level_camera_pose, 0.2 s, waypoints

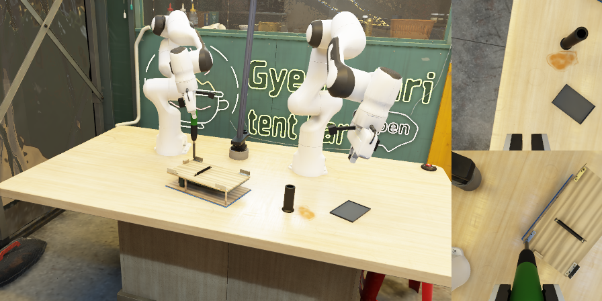R -123 434 1634, 24 97 1, 7 0 -100, 30. L 416 427 1140, -25 97 3, 13 0 99, 8. Camera 717, 1 34 94, 100 -3 0
R469609658524597501507500400030 L604607535475597503513500599008

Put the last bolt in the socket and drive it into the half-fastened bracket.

R469609659524597502507500400000 L604607535475597503513500599009
